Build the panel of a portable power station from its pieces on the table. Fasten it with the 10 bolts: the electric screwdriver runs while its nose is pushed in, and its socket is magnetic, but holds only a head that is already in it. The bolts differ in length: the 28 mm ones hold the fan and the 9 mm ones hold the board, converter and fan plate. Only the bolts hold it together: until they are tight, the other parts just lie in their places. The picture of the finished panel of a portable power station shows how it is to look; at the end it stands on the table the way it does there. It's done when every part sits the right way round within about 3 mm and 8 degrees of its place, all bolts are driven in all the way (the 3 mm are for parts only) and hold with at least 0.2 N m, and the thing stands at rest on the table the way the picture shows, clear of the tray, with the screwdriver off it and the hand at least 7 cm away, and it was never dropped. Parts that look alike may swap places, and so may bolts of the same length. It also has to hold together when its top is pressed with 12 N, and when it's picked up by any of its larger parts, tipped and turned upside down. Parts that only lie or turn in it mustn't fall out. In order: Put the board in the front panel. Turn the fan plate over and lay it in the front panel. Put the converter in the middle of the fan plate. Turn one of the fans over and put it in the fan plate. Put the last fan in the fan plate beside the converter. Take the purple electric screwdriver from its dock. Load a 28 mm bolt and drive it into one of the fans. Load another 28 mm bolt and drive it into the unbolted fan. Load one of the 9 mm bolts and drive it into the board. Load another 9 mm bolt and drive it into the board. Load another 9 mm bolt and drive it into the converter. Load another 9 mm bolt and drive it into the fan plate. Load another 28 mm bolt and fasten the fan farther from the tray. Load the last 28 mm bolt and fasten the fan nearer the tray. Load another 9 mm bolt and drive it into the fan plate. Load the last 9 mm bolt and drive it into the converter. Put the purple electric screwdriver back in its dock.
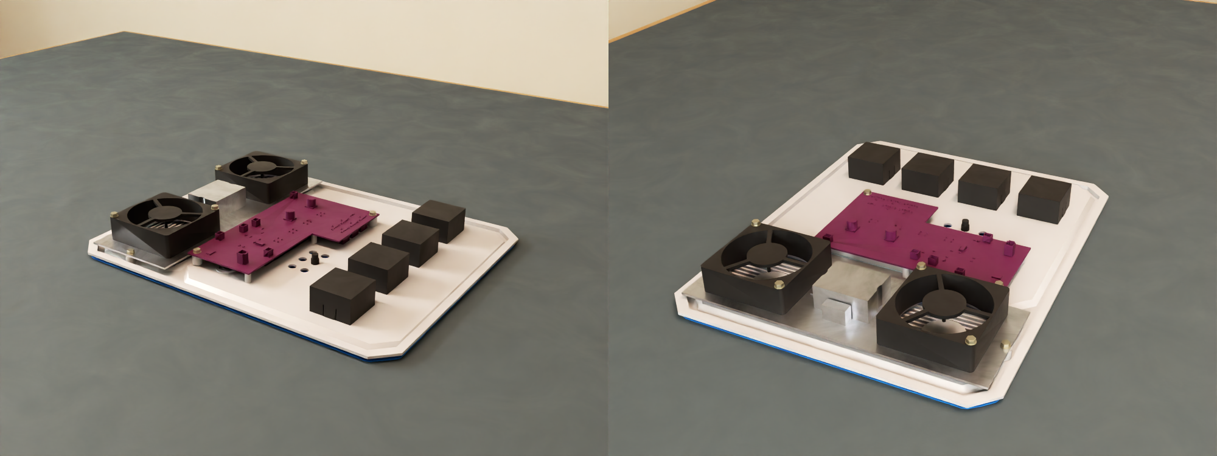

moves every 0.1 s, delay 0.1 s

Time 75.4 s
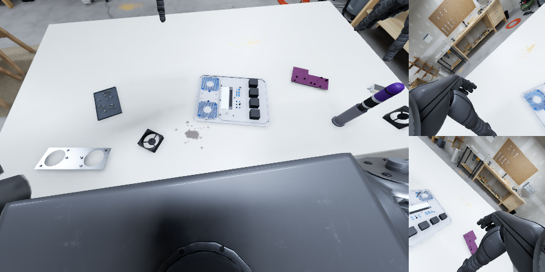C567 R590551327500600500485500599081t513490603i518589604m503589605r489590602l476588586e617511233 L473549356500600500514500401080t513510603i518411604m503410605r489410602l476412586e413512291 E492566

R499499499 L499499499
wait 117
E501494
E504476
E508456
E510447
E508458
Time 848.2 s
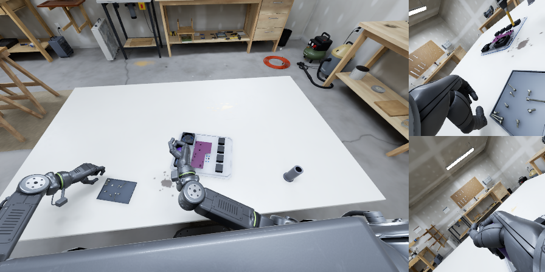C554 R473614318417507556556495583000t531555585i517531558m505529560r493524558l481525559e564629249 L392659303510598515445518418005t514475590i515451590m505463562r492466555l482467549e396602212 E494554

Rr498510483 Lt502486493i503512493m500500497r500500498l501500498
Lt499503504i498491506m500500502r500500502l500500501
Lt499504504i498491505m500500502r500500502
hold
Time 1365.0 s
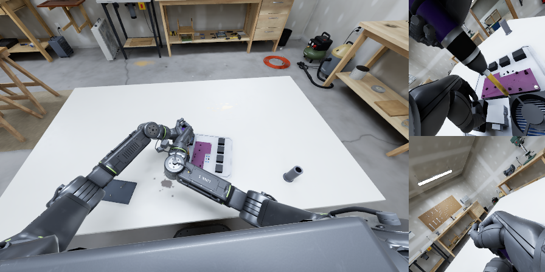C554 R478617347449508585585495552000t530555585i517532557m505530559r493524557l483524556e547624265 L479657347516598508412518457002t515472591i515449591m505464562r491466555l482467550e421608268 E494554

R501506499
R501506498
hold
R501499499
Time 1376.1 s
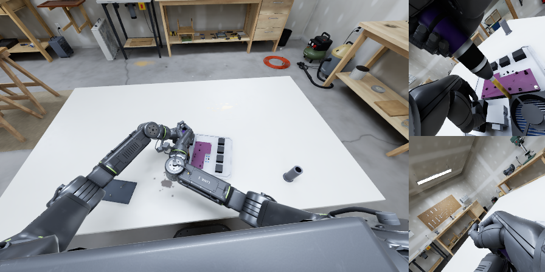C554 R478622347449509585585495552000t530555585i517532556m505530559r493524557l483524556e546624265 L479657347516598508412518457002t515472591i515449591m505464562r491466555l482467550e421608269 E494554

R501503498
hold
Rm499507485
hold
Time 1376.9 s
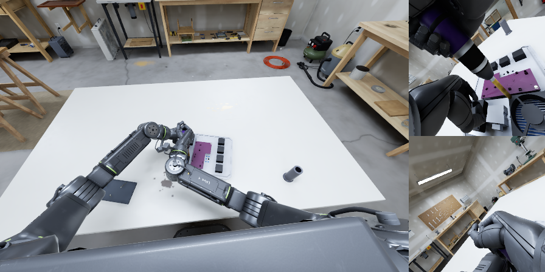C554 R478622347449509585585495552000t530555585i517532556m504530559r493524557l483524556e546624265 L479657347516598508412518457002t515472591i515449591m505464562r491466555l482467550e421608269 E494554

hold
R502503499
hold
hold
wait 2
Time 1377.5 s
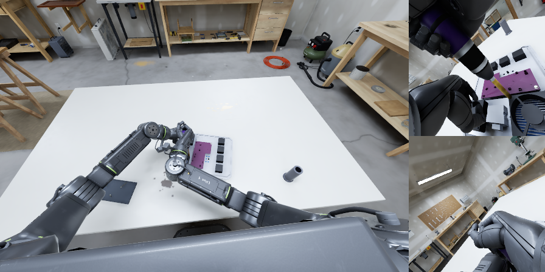C554 R478622347449509585585495552000t530555585i517532556m504530559r493524557l483524556e546624265 L479657347516598508412518457002t515472591i515449591m505464562r491466555l482467550e421608269 E494554

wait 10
Rm500507485
hold
hold
hold
Re478507463
hold
hold
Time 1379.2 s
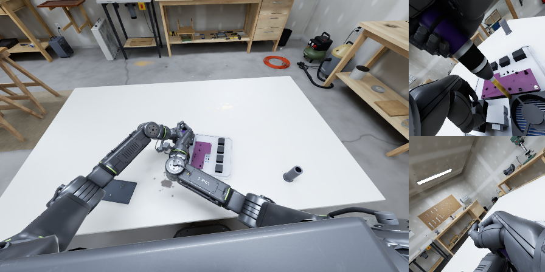C554 R478622347448509585585495552000t530555585i517532557m505530559r493524557l483524556e545625263 L479657347516598508412518457002t515472591i515449591m505464562r491466555l482467550e421608269 E494554

hold
Rl498511482
hold
hold
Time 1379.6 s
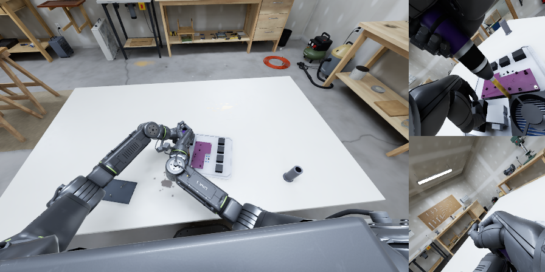C554 R478622347449509585585495552000t530555585i517532557m505530559r493524557l483524556e541626256 L479657347516598508412518457002t515472591i515449591m505464562r491466555l482467550e421608269 E494554

hold
hold
hold
hold
hold
hold
Rl499511482
hold
hold
hold
hold
hold
hold
Ri500506491
hold
hold
hold
Rl498511482
hold
hold
hold
Rm499507485
hold
hold
hold
hold
hold
hold
hold
Rr498510487
Ri500505490
Rl499511482
hold
hold
hold
Rr499510486
hold
hold
hold
hold
Rl498511482
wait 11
Rm500507484
hold
Rr498510486
hold
hold
hold
hold
hold
hold
Rl499511482
hold
hold
hold
hold
hold
hold
Rl498511482
hold
Rr499510485
hold
hold
hold
Ri499506491m499507485
hold
hold
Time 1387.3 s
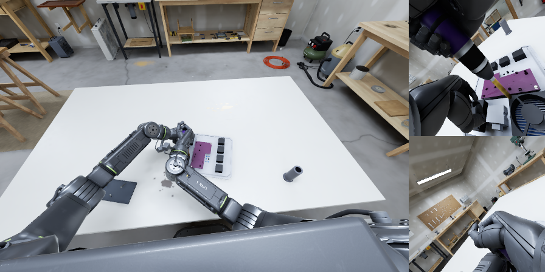C554 R478622347449509585585495552000t530555585i517532557m505530559r493524557l483524556e541626255 L479657347516598508412518457002t515472591i515449591m505464562r491466555l482467550e421608269 E494554

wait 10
Rr498510486
hold
hold
Rr499510486l499511482
hold
hold
hold
hold
hold
hold
hold
Ri500505490
Rl498511482
hold
Rt498502498
hold
Rm500507485
Rt499501499
hold
hold
hold
Rt499501500
hold
Rl499511482
hold
hold
hold
Rr498510486
hold
Rt500502500
Rl498511482
hold
Rt499502499
hold
hold
Rt499502498
hold
hold
hold
hold
Rt499502499
hold
hold
Rr499510486
Rm499507484
hold
hold
hold
hold
hold
hold
hold
hold
Rl499511482
Ri499506491
hold
hold
hold
hold
hold
Rt498502499l498511482
hold
hold
hold
Ri500506491
hold
hold
Rt499501499
hold
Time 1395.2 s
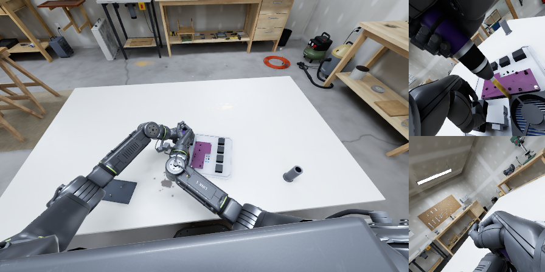C554 R478622347449509585585495552000t529555585i517532557m504530559r493524557l483524556e541626255 L479657347516598508412518457002t515472591i515449591m505464562r491466555l482467550e421608269 E494554

hold
Rm500508485
hold
hold
hold
hold
Rl499511482
Rt500502500
hold
Rr498510487
hold
hold
Rt499502498
Rl498511482
hold
hold
hold
hold
Rr499510486
Ri500505490
Rm499507485
hold
hold
hold
Rr498510486
hold
hold
hold
hold
hold
Rt498501500
hold
hold
hold
hold
Rt499502499
hold
Rl499511482
Rr499510486
hold
hold
Rt499502498
hold
Ri499506490
Rl498511482
hold
Rr499510485
hold
hold
Rm500507484
Rt500501500
hold
hold
Rr498510486
hold
Rt499502499
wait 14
Ri500506490
Rr499510486
hold
Rt498502499
hold
hold
hold
hold
hold
R501501498
R501495498m499508485e504500505
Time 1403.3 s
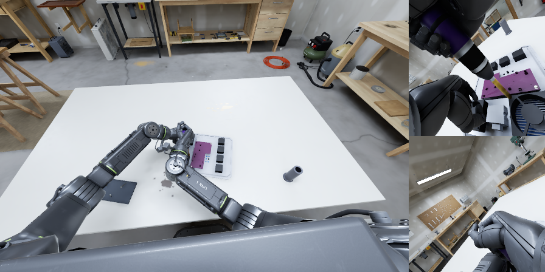C554 R478622347449509585585495552000t529555586i517532556m505530559r493524557l483524556e541626255 L479657347516598508412518457002t515472591i515449591m505464562r491466555l482467550e421608269 E494554

R502487498e507499511
R503475498499499500500e513498518
R506464497498498500500e518496523
R513467491494492499500t499502498
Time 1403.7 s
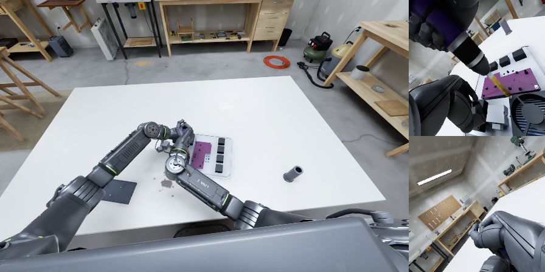C554 R479618346449509585585495552000t529555586i517532557m504530559r493524557l482524556e543626257 L479657347516598508412518457002t515472591i515449591m505464562r491466555l482467550e421608268 E494554

R521478487491487498500
R529491483488482497500e552505497
R532497482487480497500
R534500481487479497500l499511482
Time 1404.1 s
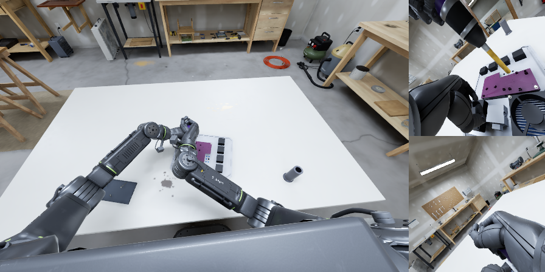C554 R484612343438518577578499563000t529555585i517532557m504530559r493524557l482524556e553626260 L479657347516598508412518457002t515472591i515449591m505464562r491466555l482467550e421608268 E494554

R533502480486478497500
R533503480486478496500t500502500e566488503
R532502480486478496500
R533503481486478496500m500507485
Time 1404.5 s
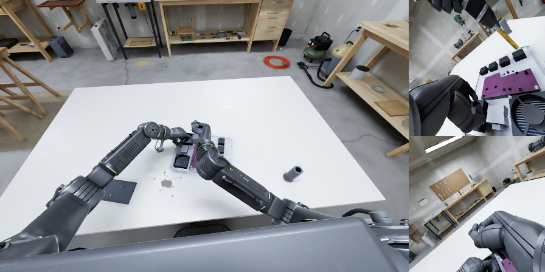C554 R494613337424530558562507578000t529555585i517532556m504530559r493524557l483524556e571626259 L479657347516598508412518457002t515472591i515449591m505464562r491466555l482467550e420608268 E494554

R533503481486478496500
R533503481486478496500e568462511
R533503481486478496500
R533503481485478496500
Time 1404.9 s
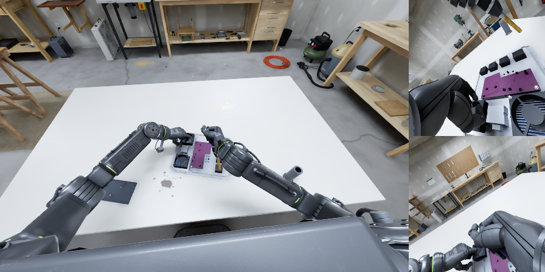C554 R503615330415539534543517589000t530555586i517532556m504530559r493524557l483524556e591618261 L479657347516598508412518457002t515472591i515449591m505464562r491466555l482467550e420608268 E494554

R533504481485478496500
R533503482485478496500t499502498
R532503482485478496500
R532503483485478496500
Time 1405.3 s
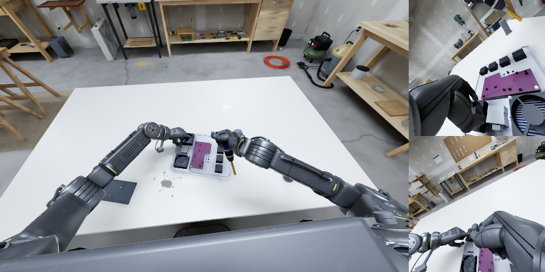C554 R512617324411546507523530593000t530555586i517532556m504530559r493524557l483524556e610603263 L479657347516598508412518457002t515472591i515449591m505464562r491466555l482467550e420608268 E494554

R532504483485479496500
R533504484485479496500
R533504484485479496500
R533503485485479497500m500507485
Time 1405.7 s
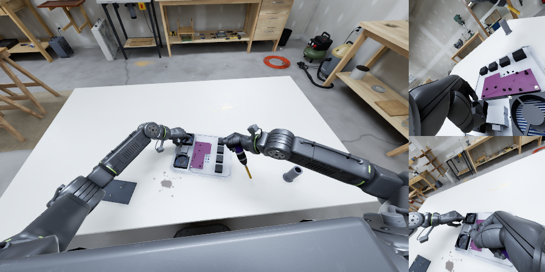C554 R522619317415548480503543590000t530555585i517532556m504530559r493524557l483524556e621586265 L479657347516598508412518457002t515472591i515449591m505464562r491466555l482467550e420608268 E494554

R531502485486479497500
R525499488492481501500
R516494492499484505500l498511483
R505489499506489510500
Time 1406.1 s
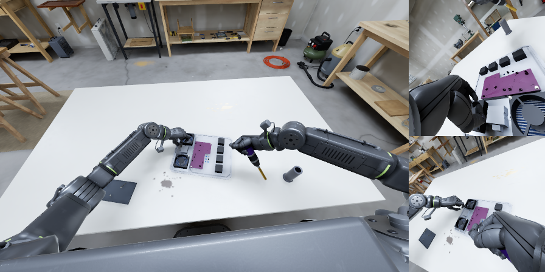C554 R531620312422545457486554583000t530555585i517532556m505530559r493524557l483524556e626577264 L479657347516598508412518457002t515472591i515449591m505464562r491466555l482467550e420608268 E494554

R495486504512494513500
R489483508516498515500
R486483509518500516500t498501500e499506498
R485482509518501517500r498510486
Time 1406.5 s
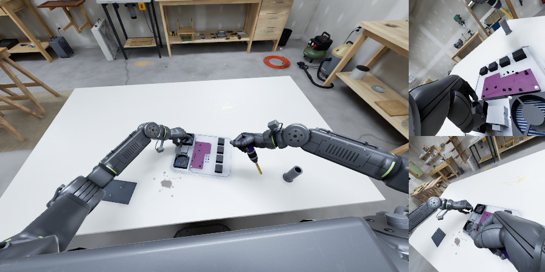C554 R530615313419539456473541587000t530555585i517532556m505530559r493524557l482524556e627576263 L479657347516598508412518457002t515472591i515449591m505464562r491466555l482467550e420608268 E494554

R485482509518501517500
R485483509519501517500
R485483510519502517500
R485483510519502518500
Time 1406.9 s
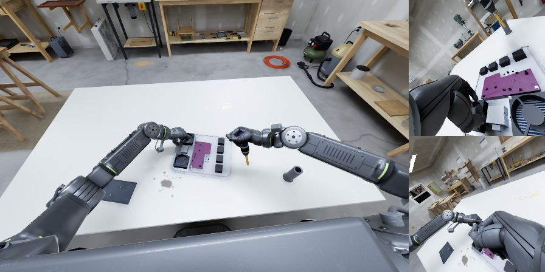C554 R525610317413531463467518593000t529555586i517532556m505530559r492524557l482524556e626580262 L479657347516598508412518457002t515472591i515449591m505464562r491466555l482467550e420608268 E494554

R485483510519502518500t499502499
R485483509519501518500r499510486
R485483509519501518500
R484483509518502518500l499511483
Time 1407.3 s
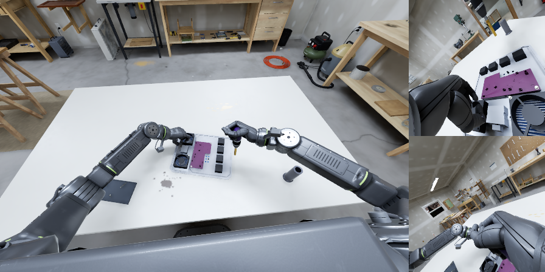C554 R520604320407520469467493594000t529555586i517532556m505530559r492524557l482524556e620592258 L479657347516598508412518457002t515472591i515449591m505464562r491466555l482467550e420608268 E494554

R484483509518502517500
R482486508515506515500
R479490506512510513500
R476497503505515509500
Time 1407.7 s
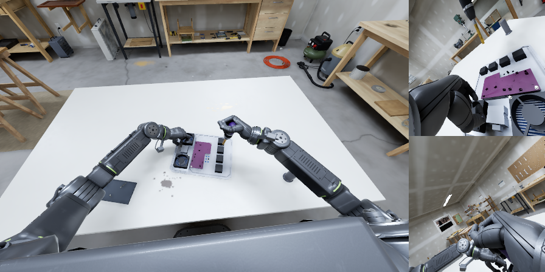C554 R515599324404508475473471592000t529555586i517532556m505530559r493524557l483524556e609608255 L479657347516598508412518457002t515472591i515449591m505464562r491466555l482467550e420608268 E494554

R475503499499519505500
R474506497495522503500t500502498
R475508495492524501500
R475508495492525501500e502496509
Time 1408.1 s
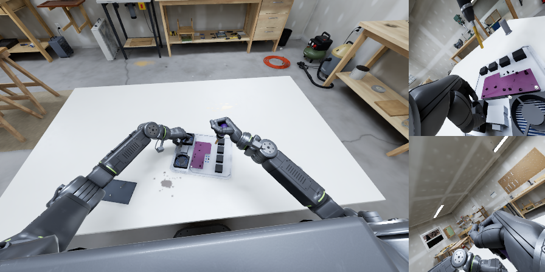C554 R507600325400502494493470595000t529555585i517532556m505530558r492524557l483524556e601615251 L479657347516598508412518457002t515472591i515449591m505464562r491466555l482467550e420608268 E494554

R476508494491525501500e499498514
R476510494491525500500e488506512
R475511493490524500500
R474511493490524500500t499501500
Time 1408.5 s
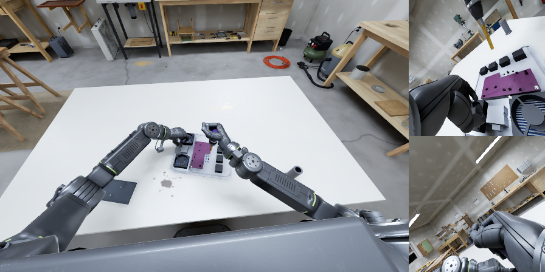C554 R500602325402501520519479596000t530555585i517532556m505530558r492524557l483524556e600615253 L479657347516598508412518457002t515472591i515449591m505464562r491466555l482467550e420608269 E494554

R474511494491524500500
R473510494491524500500i500505491
R474509495491523500500
R476507495491521500500
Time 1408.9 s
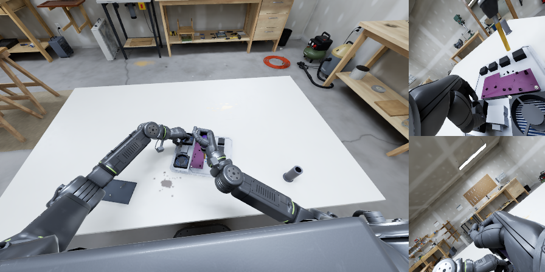C554 R492606324410504544543488589000t530555585i517532556m505530558r492524557l483524555e588622252 L479657347516598508412518457002t515472591i515449591m505464562r491466555l482467550e420608269 E494554

R480506496492518500500
R484505496494514500500
R489503497496511500500
R493502498
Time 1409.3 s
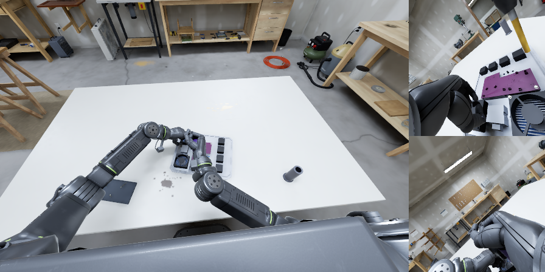C554 R487608324420507559559494581000t530555585i517532556m505530558r492524557l483524555e573628247 L479657347516598508412518457002t515472591i515449591m505464562r491466555l482467550e421608269 E494554

hold
hold
hold
hold
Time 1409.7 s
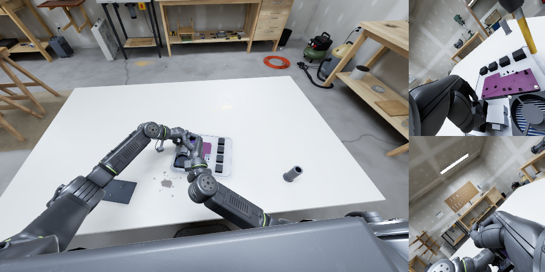C554 R485609324422508563563496578000t530555585i517532556m505530558r492524557l483524555e568629246 L479657347516598508412518457002t515472591i515449591m505464562r491466555l482467550e421608269 E494554

Rr499511487
hold
hold
hold
hold
hold
hold
hold
Rl498511483
hold
hold
hold
hold
hold
hold
hold
Ri500506491
hold
hold
hold
hold
hold
Rt498502499
hold
hold
Rt499502499r499510486
hold
Rl499511483
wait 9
Rl498511484
Ri499506492
hold
hold
hold
hold
hold
hold
Rt500502499
hold
hold
Rl499511483
hold
hold
hold
hold
hold
Rr498510487
Rt499501499
Ri500505491
Rl498510483
hold
Rr499510487
hold
hold
Rl499511483
hold
hold
hold
hold
hold
hold
Rr499510487
hold
hold
hold
hold
hold
hold
Rt498502499
hold
hold
Rt499502499
hold
hold
hold
hold
Rr500510486
hold
hold
hold
hold
Rr499510486
hold
hold
hold
Rr498510486
hold
Rt500502499
Ri500506492
Rl498510483
hold
hold
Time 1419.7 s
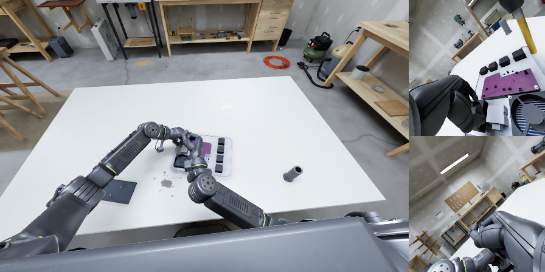C554 R485609323422508563562496578000t530555585i517533556m504530558r493525557l483524555e568629245 L479657347516598508412518457002t515472591i515449591m505464562r491466555l482467550e420608269 E494554

hold
hold
hold
hold
Rl499511483
hold
Rr499510487
hold
hold
Rt499501499
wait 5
Rm499507485
hold
hold
hold
hold
Ri499506491
hold
hold
hold
hold
Rt498502500
Rl498510483
L497496497t500503500i500497501
Rm500507485 L491491493499501500500
L480489486498502501500
L466493478496504501500
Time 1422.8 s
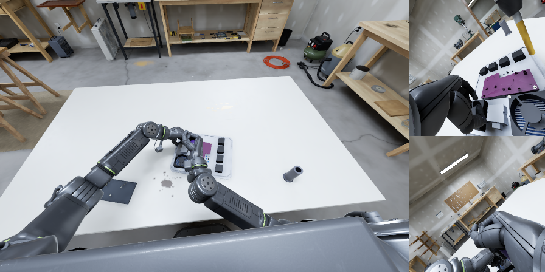C554 R485609323422508563562496578000t529555586i517532556m504530558r492525557l482524555e568629245 L478655346516598508412518457006t515474591i515447592m505464562r491466555l482467550e419608268 E494554

Rl499511483 L455499470494505502500
Rt499502498i500505491 L447505466493506502500
L444508463493506502500
L442509462493507502500
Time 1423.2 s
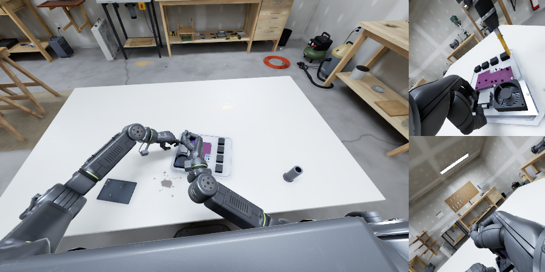C554 R485609323422508563562496578000t529555586i517532556m504530558r493525557l482524555e568629246 L465655338515599502409514460006t515475591i515446592m505464562r491466555l482467550e411606262 E494554

Rr500510486 L441509462492507502500
L441509462492507502500
L441508462492507502500
L441508462492507502500
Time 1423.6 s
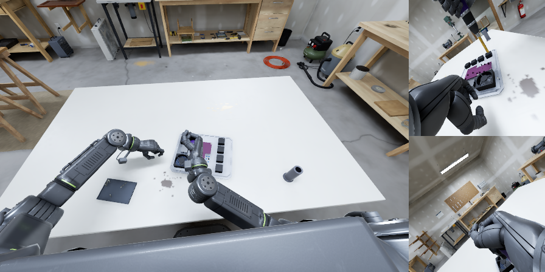C554 R485609324422508563562495578000t529555585i517532556m504530558r493525557l483524555e568629246 L447658326513599493407510466006t515475591i515446592m505464562r491466555l482467550e402603254 E494554

Rt500502499 L441507462493507503500
Rr499510486 L442508462493507503500e478480484
Rm500508485 L443508463493507503500e478477488
L444508463492506502500e479474492
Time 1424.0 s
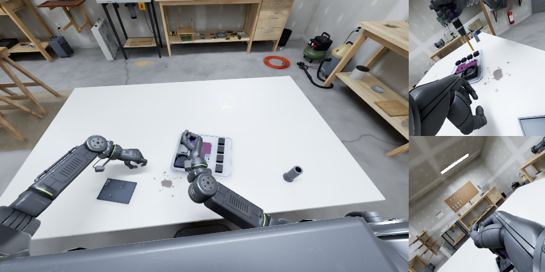C554 R485609324422508563562495578000t530555585i517532556m504530558r493525557l483524555e568629246 L429661314509599486404505472006t515475591i515446592m505464562r491466555l482467550e395598247 E494554

L449511466493505502500
Rr498510487 L458517472494504502500e492487500
Rt499501499 L471522480
L483523488497502501500
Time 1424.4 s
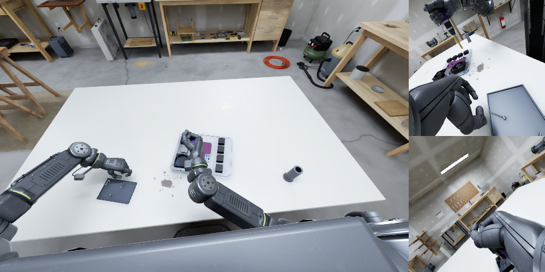C554 R485609324422508563562495578000t530555585i517532556m505530558r493525557l483524555e568629246 L414665304507597478403502477006t515475591i515446592m505464562r491466555l482467550e390592245 E494554

L492519494
hold
L500505498500501501500
hold
